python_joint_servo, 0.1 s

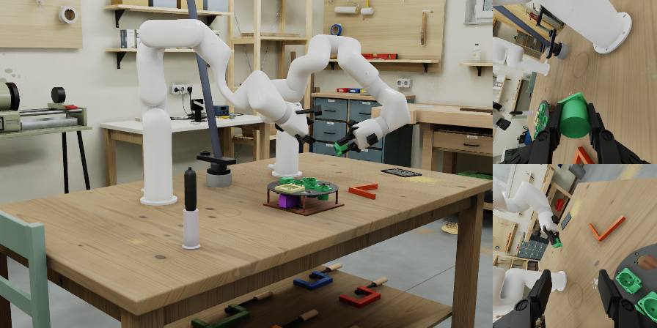R joints 56 -5 -23 137 88 47 -64, 404 50 245, 0 90 -44, 50 -39 -78, 66. L joints 29 37 -68 122 33 115 107, 306 391 149, -52 -73 -44, -14 58 -80, 34. Camera 1681 -1496 498, -70 69 -18, 70 72 0
right.servo_j([0.975, -0.096, -0.399, 2.393, 1.544, 0.826, -1.116])
right.gripper.move(0.066)
left.servo_j([0.507, 0.646, -1.194, 2.127, 0.581, 2.010, 1.865])
left.gripper.move(0.034)

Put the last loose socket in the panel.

right.servo_j([0.978, -0.087, -0.396, 2.395, 1.583, 0.832, -1.151])
left.servo_j([0.453, 0.675, -1.116, 2.118, 0.714, 2.153, 1.960])
left.gripper.move(0.000)
